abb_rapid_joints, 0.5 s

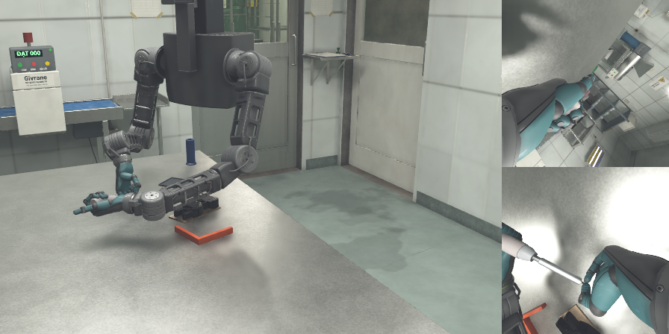R joints -2 16 -29 116 33 -74 116, 405 13 66, 7 94 -33, 29 -34 -89, 0, tips 18 38 106, 19 56 107, 7 43 70, -10 42 62. L joints 21 8 -21 65 113 -51 69, 614 4 153, 22 -75 63, -38 52 76, 0, tips 67 -94 80, 21 -34 69, 5 -30 59, -11 -29 56. Torso joints 360. Base. Camera 1580 1296 700, -78 -54 -30, -57 82 -1
T_ROB_R: MoveAbsJ [-2.2,15.7,-28.7,115.5,33.1,-74.4,116.4], vmax, fine, tool0;
T_ROB_R: g_MoveTo 0.0;
T_ROB_R: Set_thumb [17.6,38.4,105.5];
T_ROB_R: Set_index [19.0,56.0,106.9];
T_ROB_R: Set_middle [6.8,43.2,69.9];
T_ROB_R: Set_ring [-9.9,42.0,61.7];
T_ROB_L: MoveAbsJ [20.9,7.8,-20.8,65.4,113.1,-51.2,69.3], vmax, fine, tool0;
T_ROB_L: g_MoveTo 0.0;
T_ROB_L: Set_thumb [67.1,-93.8,79.6];
T_ROB_L: Set_index [21.2,-33.8,69.5];
T_ROB_L: Set_middle [4.8,-30.1,59.4];
T_ROB_L: Set_ring [-11.3,-28.9,55.6];
Set_torso [359.7];
Set_base [0.0,0.0,0.0];

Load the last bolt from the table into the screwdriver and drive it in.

T_ROB_R: g_MoveTo 3.8;
T_ROB_R: Set_thumb [17.6,33.9,106.6];
T_ROB_R: Set_index [17.7,60.4,108.3];
T_ROB_R: Set_middle [6.1,43.8,73.6];
T_ROB_R: Set_ring [-9.9,40.4,65.7];
T_ROB_L: MoveAbsJ [21.2,8.0,-21.0,65.3,112.9,-50.9,70.0], vmax, fine, tool0;
T_ROB_L: Set_thumb [65.1,-95.5,79.9];
T_ROB_L: Set_index [21.4,-35.3,65.4];
T_ROB_L: Set_middle [4.8,-33.5,56.7];
T_ROB_L: Set_ring [-11.5,-31.1,53.1];
